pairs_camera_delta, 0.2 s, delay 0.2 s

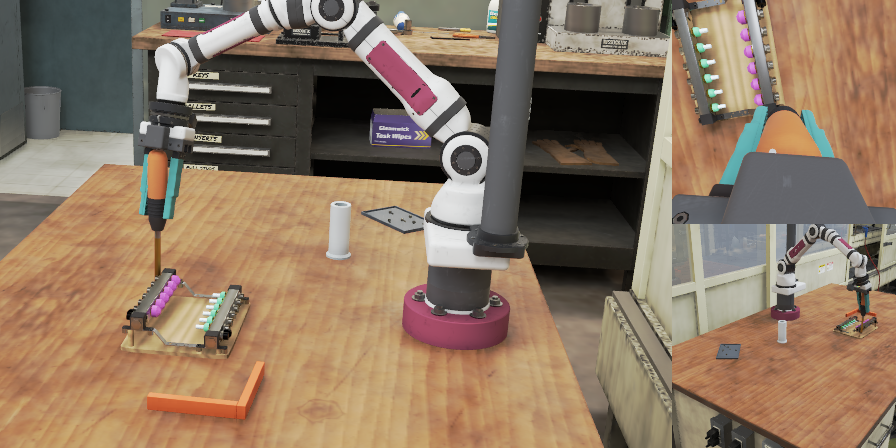R -290 -23 1596, -14 99 5, -94 -15 32, 32. Camera 652, 5 -95 -31

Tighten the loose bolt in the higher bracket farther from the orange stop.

position x=+0 y=-5 z=-2 rotation rx=+0.1 ry=+0.6 rz=+0.0 grip=-32
